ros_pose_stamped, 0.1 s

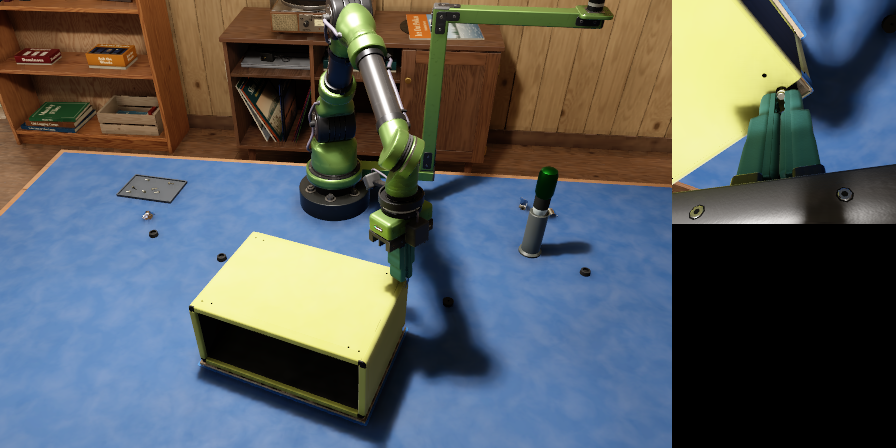R 421 171 167, 6 5 -100, -72 69 0, 5. Camera 1140 166 814, -78 -11 -61, -13 99 -1
pose: {position: {x: 0.4206, y: 0.1709, z: 0.1668}, orientation: {x: -0.393, y: 0.919, z: 0.014, w: 0.036}}
gripper: {position: 0.0048}

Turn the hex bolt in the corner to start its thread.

pose: {position: {x: 0.4221, y: 0.1677, z: 0.1658}, orientation: {x: -0.200, y: 0.979, z: 0.008, w: 0.034}}
gripper: {position: 0.0000}
